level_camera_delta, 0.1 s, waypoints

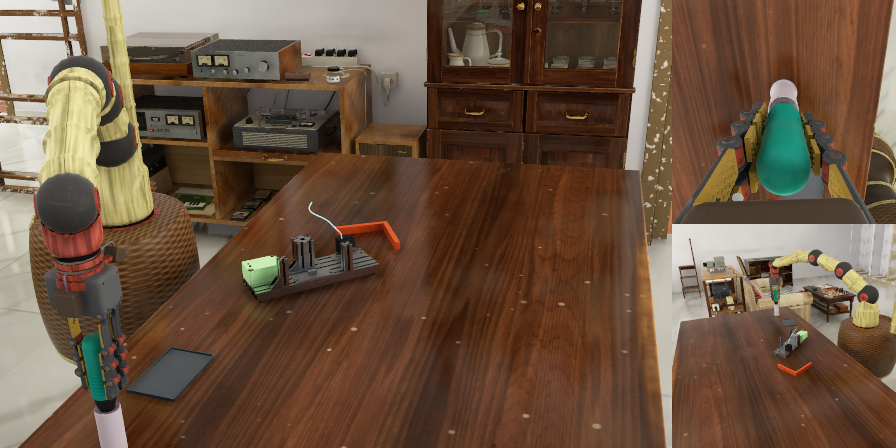R -374 659 1007, 0 100 1, -95 0 30, 36. Base. Camera 809, -2 39 92, 100 4 0

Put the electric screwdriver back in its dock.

R500500501500500500518 B500499500
